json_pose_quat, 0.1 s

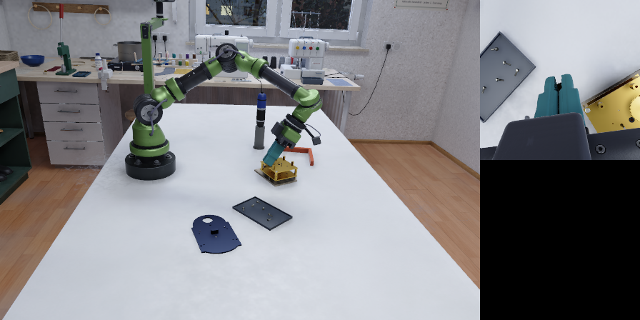R 388 -135 104, -52 -8 -85, -7 100 -5, 6. Camera 222 -1189 571, 7 91 -41, 100 -5 4
{"arm": {"position": [0.388, -0.135, 0.104], "rotation": [0.270, 0.027, -0.962, 0.036], "gripper": 0.006}}

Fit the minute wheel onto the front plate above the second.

{"arm": {"position": [0.417, -0.095, 0.108], "rotation": [0.270, 0.006, -0.962, 0.030], "gripper": 0.005}}
